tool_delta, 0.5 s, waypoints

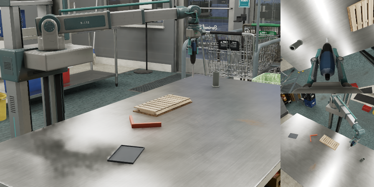R 299 331 2239, 1 100 1, -86 1 -51, 30. Base. Camera 578, 0 25 97, 100 1 0

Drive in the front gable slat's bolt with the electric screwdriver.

R540647529500500500490
